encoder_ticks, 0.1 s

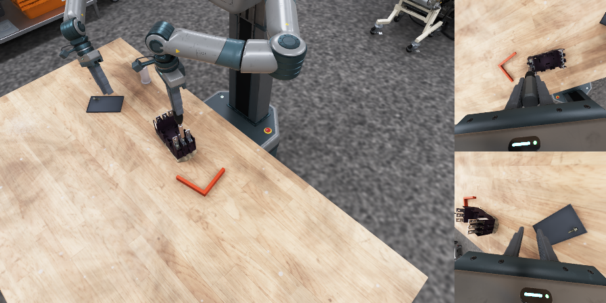R joints 72 39 -91 89 -82 53 37, 647 -116 100, 3 52 -86, 10 -85 -51, 36. L joints 88 50 -84 107 88 -98 -137, 585 297 268, 0 7 -100, -25 -97 -6, 29. Torso joints 756. Base. Camera 1005 968 1083, -41 -42 -81, -72 70 0
2872,2495,1010,3062,1113,2652,2470,36,3045,2612,1093,3268,3045,937,484,29,756,0,0,2048

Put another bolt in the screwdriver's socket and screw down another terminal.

2941,2467,939,3055,1030,2738,2775,36,3056,2611,1075,3272,3051,949,487,0,751,0,0,2048
